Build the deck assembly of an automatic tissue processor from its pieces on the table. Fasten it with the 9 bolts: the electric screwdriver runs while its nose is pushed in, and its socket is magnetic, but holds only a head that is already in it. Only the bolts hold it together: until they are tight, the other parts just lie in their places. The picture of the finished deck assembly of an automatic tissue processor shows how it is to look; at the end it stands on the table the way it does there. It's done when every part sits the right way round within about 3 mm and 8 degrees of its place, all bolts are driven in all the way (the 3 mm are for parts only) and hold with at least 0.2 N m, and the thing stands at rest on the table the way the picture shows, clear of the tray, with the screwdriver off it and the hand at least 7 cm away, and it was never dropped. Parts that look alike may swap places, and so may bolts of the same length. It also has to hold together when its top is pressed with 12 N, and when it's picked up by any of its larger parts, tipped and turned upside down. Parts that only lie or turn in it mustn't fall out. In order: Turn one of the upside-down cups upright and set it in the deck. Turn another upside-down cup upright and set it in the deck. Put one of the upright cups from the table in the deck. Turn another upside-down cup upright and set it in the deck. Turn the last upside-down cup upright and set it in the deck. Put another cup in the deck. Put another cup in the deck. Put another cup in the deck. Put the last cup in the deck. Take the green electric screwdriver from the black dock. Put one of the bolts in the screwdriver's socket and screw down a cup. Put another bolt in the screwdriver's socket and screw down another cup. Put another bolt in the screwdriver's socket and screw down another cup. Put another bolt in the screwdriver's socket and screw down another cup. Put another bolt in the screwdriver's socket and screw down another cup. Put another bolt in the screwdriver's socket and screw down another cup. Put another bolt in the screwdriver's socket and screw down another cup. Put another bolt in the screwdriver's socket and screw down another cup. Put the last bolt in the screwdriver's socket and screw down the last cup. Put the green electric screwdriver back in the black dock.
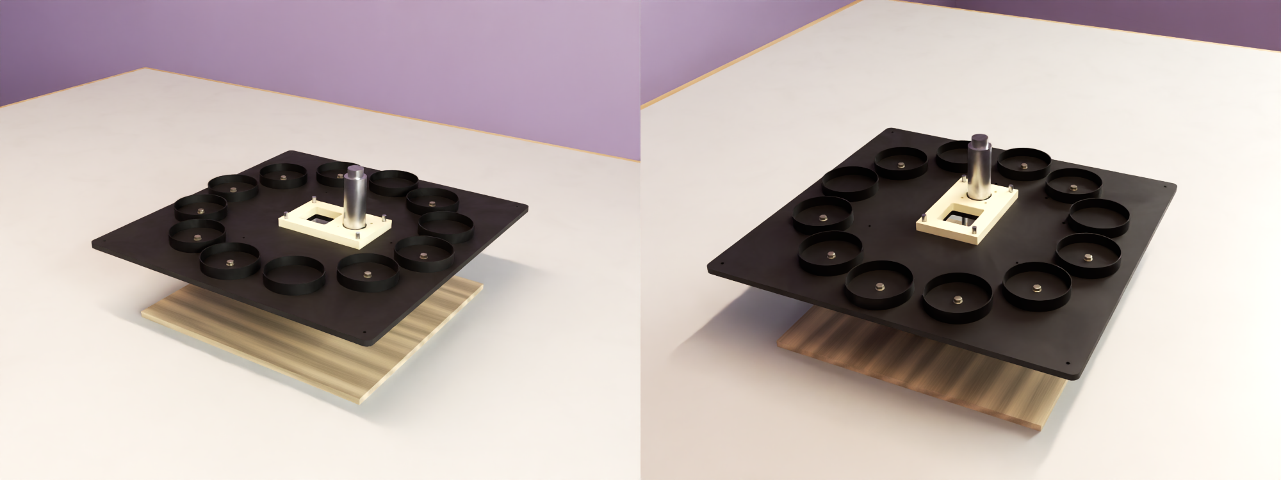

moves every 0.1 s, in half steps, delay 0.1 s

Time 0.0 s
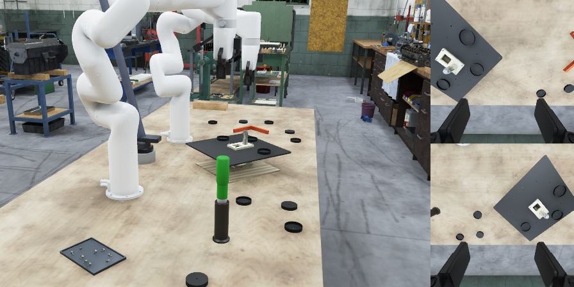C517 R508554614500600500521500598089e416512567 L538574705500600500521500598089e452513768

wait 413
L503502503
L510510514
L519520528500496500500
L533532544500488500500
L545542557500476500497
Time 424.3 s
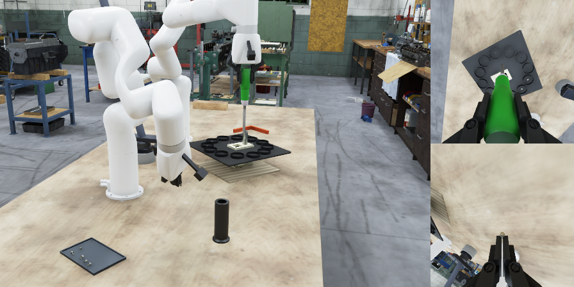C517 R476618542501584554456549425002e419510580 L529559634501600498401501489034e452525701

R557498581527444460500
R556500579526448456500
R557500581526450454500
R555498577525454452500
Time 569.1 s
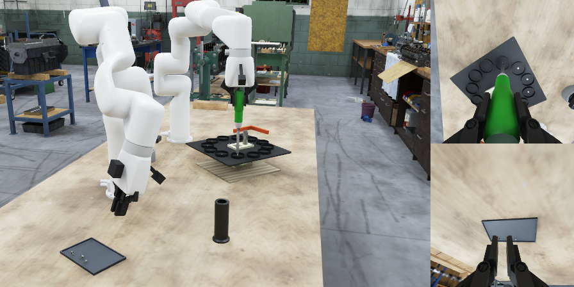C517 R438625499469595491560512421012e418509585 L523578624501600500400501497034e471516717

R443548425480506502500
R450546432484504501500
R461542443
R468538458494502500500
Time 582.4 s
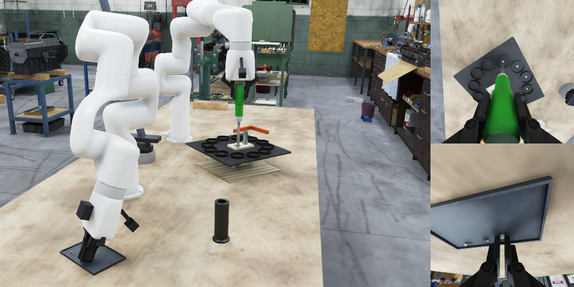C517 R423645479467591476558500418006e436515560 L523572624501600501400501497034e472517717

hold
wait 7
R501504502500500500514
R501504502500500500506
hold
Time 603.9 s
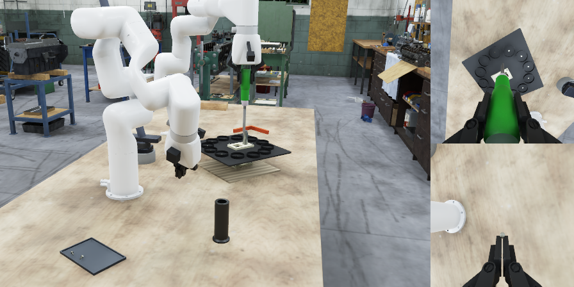C517 R477617552491587549586531460002e418509588 L528559633501600500400501491034e473515721

R574498590530484480500
R574498590530484480500
R575500592530484480500
R575498592529486478500
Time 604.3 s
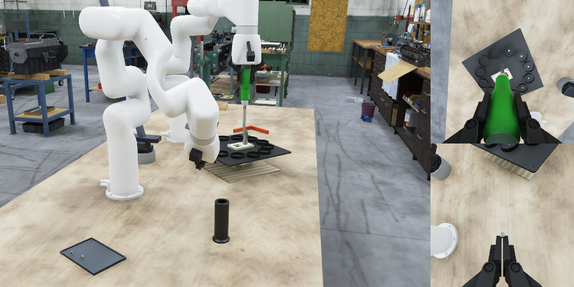C517 R494616573494574567594526479002e427509582 L528559633501600500400501491034e473515721

R573498593529488478500
R575498592528490477500
R573498593526490477500
R573498595525490478500
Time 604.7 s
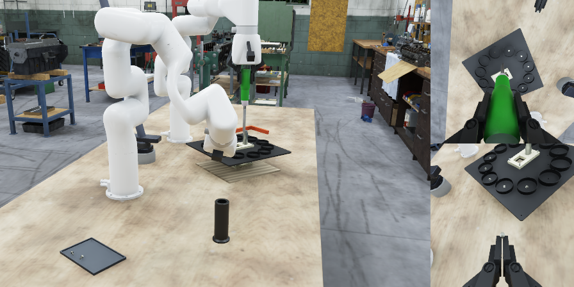C517 R508616591497561579599515492002e438510580 L528559633501600500400501491034e473515721

R571496595523492480500
R567498594520496483500
R561502590515498487500
R553510584510498491500
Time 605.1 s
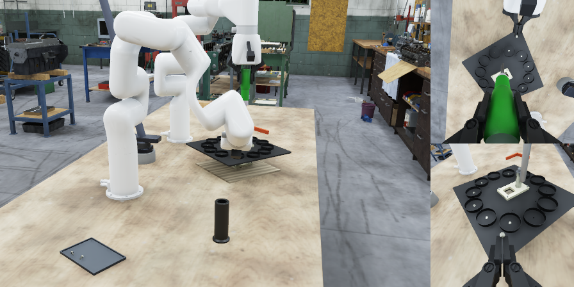C517 R520615608499550587600505499002e446512580 L528559633501600500400501491034e473515721

R540514575505500494500
R525516566
R512514551
R505512536
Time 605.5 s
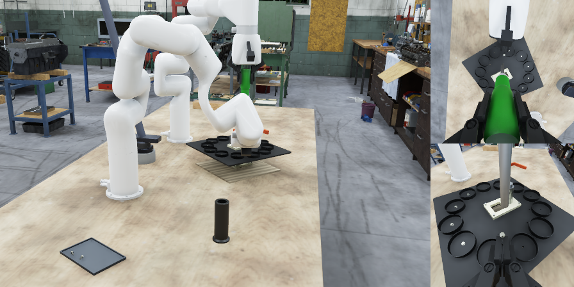C517 R529618625499546589600501500002e454515582 L528559633501600500400501491034e473515721

R501508525
hold
R499502503
hold
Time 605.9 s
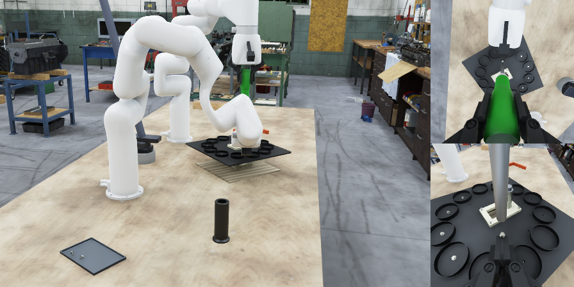C517 R529619629500546589600500500002e454515583 L528559633501600500400501491034e473515721

hold
hold
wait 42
L502506499
L502514499
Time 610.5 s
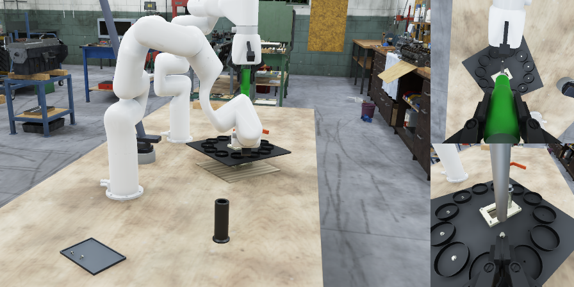C517 R529619629500546589600500500002e454515583 L528559633501600500400501491034e473515721

L500524500
L500528500
L500526500
L500518500
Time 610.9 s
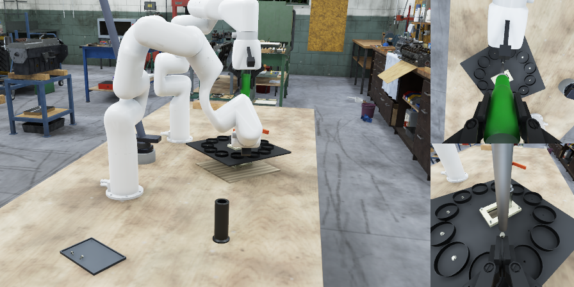C517 R529619629500546589600500500002e454515583 L529565633501600501400501491034e472515722

L500506500
L500502500
hold
hold
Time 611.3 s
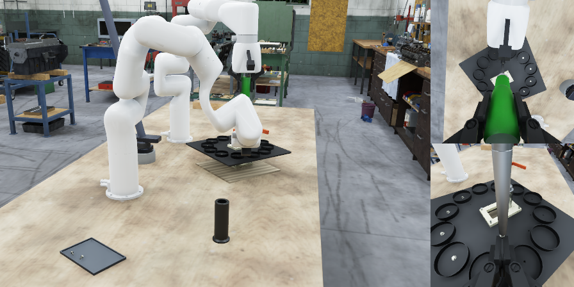C517 R529619629500546589600500500002e454515583 L529567633501600500400501491034e472515723

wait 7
L498500501
L498502501
hold
L500502500
hold
